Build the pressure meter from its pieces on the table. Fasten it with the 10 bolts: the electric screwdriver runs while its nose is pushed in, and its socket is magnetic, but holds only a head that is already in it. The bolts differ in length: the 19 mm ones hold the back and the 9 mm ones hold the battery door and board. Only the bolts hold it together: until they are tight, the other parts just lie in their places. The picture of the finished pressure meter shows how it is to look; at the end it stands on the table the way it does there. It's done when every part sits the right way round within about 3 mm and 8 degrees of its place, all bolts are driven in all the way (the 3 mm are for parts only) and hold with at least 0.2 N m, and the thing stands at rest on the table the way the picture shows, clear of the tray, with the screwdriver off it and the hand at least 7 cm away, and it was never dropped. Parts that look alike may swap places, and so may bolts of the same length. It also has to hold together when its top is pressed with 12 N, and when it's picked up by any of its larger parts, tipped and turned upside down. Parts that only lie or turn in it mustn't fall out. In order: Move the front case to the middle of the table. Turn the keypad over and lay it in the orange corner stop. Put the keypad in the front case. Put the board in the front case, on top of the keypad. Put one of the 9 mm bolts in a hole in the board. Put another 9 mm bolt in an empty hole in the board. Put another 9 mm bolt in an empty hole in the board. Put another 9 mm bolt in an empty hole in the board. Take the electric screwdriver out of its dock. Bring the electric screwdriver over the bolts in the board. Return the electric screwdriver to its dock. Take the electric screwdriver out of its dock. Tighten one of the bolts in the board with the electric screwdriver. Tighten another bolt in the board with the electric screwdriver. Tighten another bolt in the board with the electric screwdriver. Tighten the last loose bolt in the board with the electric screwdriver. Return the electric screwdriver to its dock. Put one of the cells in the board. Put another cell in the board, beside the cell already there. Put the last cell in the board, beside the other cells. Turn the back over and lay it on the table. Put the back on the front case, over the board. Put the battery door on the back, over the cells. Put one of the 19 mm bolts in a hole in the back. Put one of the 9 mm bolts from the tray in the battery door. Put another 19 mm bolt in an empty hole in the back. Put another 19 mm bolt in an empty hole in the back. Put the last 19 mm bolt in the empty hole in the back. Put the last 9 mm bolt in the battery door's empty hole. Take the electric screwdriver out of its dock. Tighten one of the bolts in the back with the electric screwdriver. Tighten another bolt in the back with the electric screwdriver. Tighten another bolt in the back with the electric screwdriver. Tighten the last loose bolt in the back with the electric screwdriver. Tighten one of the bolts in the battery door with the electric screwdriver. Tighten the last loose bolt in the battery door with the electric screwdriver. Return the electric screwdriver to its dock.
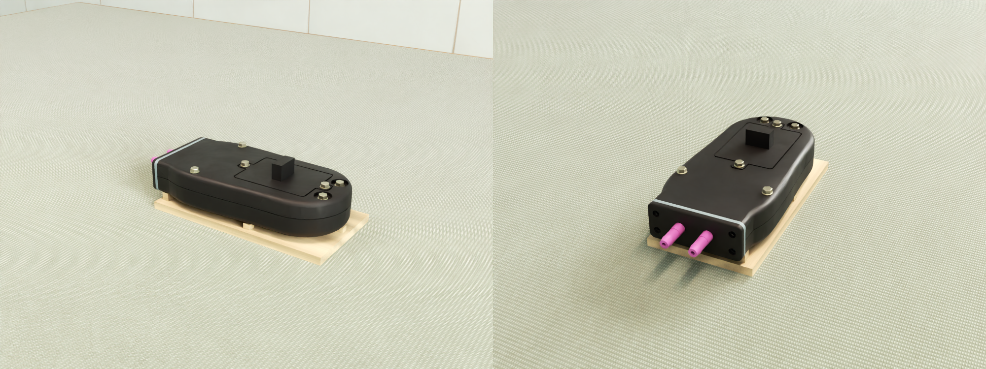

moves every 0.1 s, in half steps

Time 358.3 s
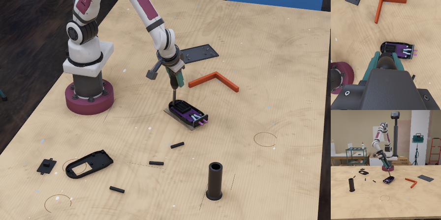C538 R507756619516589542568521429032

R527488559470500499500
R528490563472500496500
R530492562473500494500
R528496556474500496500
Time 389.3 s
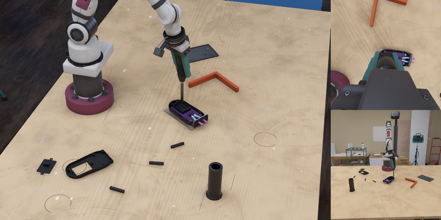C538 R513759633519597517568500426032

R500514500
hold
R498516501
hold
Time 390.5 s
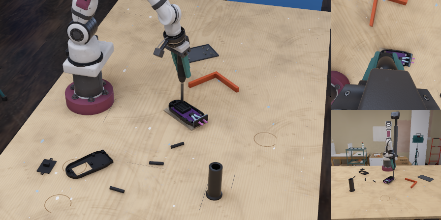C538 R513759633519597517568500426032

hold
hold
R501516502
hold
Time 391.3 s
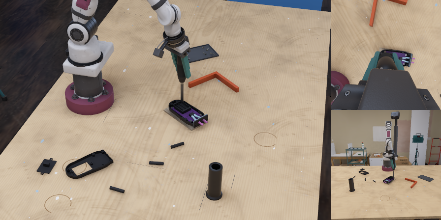C538 R513760633519597518568500426032

hold
R501518502
hold
R498516501
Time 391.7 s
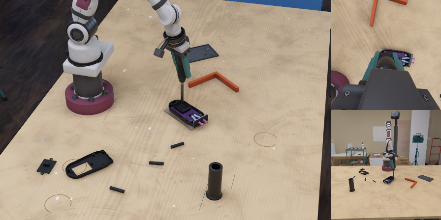C538 R513760633519597517568500427032

hold
hold
hold
hold
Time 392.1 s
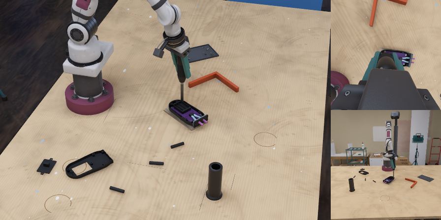C538 R513760633519597518568500426032

hold
hold
hold
hold
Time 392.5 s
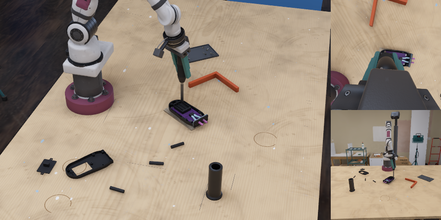C538 R513760633519597518568500426032

hold
hold
hold
hold
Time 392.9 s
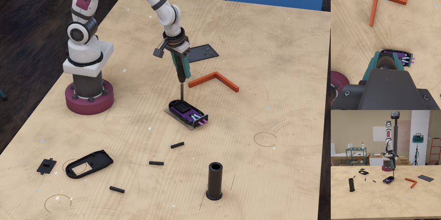C538 R513760633519597518568500426032

hold
hold
hold
hold
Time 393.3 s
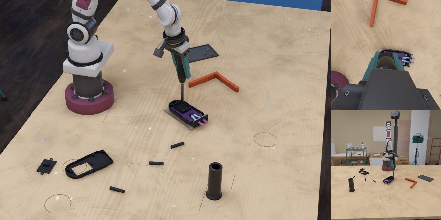C538 R513760633519597517568500426032

hold
hold
hold
hold
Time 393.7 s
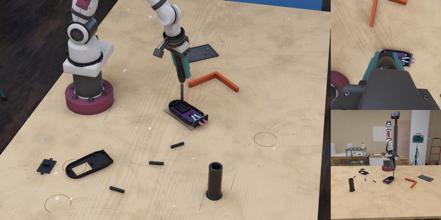C538 R513760633519597517568500426032

hold
hold
hold
hold
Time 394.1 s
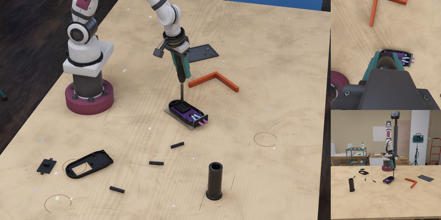C538 R513760633519597517568500426032

hold
R500506500
R499492503
R495490512489500499500
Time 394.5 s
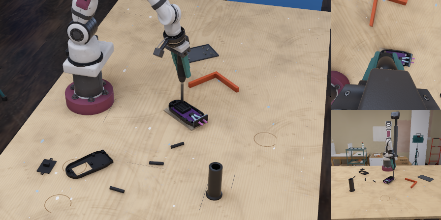C538 R513759633519597517568500426032

R491498526479500494500
R492502528479500494500
R494502523486500496500
R495502516489498497500
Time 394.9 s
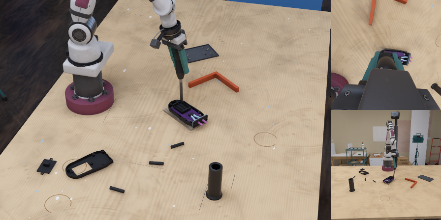C538 R512759638523597502567485427032

R495502516491498497500
R493502517491500497500
R493502517491500497500
R493504517489500497500
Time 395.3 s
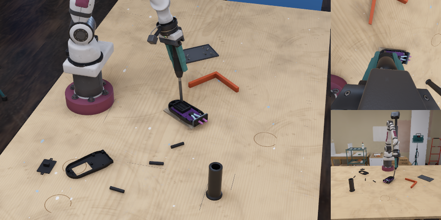C538 R510759641527596493567476430032

R495506518489500497500
R495506518489500497500
R495506518491500497500
R494506514488500495500
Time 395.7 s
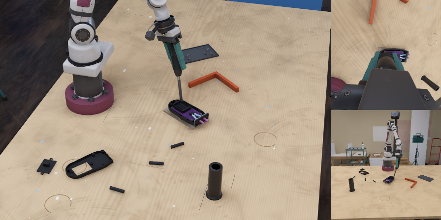C538 R509760644529594483566467433032

R494508514488500495500
R497504509493500498500
hold
R500494500
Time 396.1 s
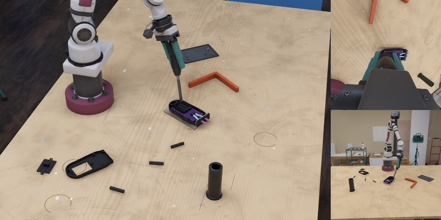C538 R509761646532592477566461435032

R501488497
R504486492505500503500
R509486487509500503500
R511486482511500503500
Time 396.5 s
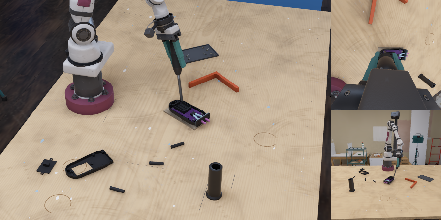C538 R510759645530594481566465434032

R511488482511500503500
R516490476512502505500
R522492468514500504500
R527494465514500504500
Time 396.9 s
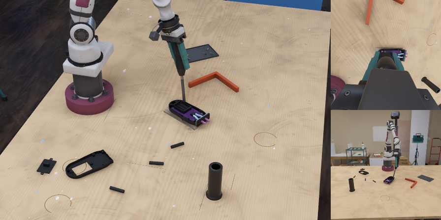C538 R513757639527596491567474430032

R527490465514500504500
R528490462512500505500
R531494459511500503500
R534494460513500502500
